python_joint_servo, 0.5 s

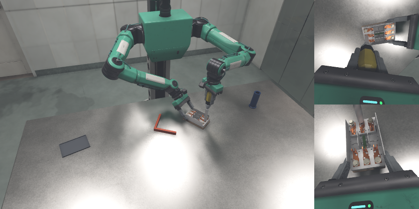R joints 90 23 -122 115 -161 49 -87, 561 19 27, 59 43 -68, 59 -81 0, 79. L joints 82 23 -72 85 81 -104 -14, 645 84 189, 0 -1 -100, -96 -28 0, 33. Torso joints 560. Base. Camera 1457 -415 943, -74 19 -65, 25 97 -1
right.servo_j([1.576, 0.409, -2.125, 2.004, -2.806, 0.852, -1.515])
right.gripper.move(0.079)
left.servo_j([1.425, 0.397, -1.251, 1.483, 1.407, -1.806, -0.244])
left.gripper.move(0.033)
torso.move(0.560)
base.move(0.000, 0.000, 0.000)

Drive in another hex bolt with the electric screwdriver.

right.servo_j([1.571, 0.402, -2.132, 1.993, -2.794, 0.845, -1.519])
right.gripper.move(0.069)
left.servo_j([1.417, 0.398, -1.254, 1.481, 1.405, -1.800, -0.248])
left.gripper.move(0.000)
torso.move(0.559)
